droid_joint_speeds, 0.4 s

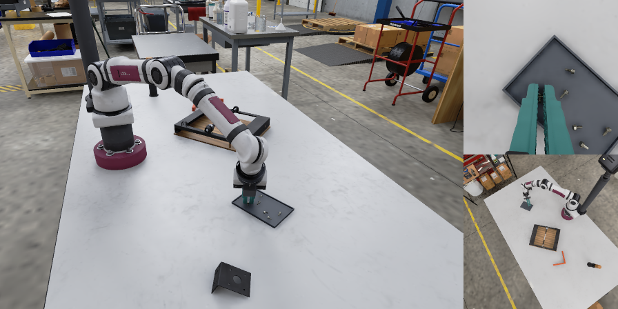R joints 59 72 49 -6 90 19, 325 -377 19, 16 39 -91, 92 -38 0, 6. Camera 53 -998 575, 29 81 -52, 94 -33 1

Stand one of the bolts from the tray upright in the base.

[0.00, 0.00, 0.00, 0.00, 0.00, 0.00, 0.73]
